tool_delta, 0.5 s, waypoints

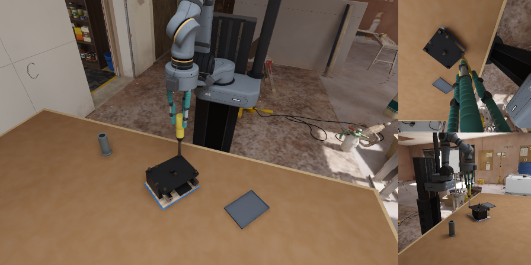R -33 441 609, 0 100 -1, -60 1 80, 34. Base. Camera 704, 5 63 78, 100 -8 0

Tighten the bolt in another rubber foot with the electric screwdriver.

R499481473500500502466 B500500500
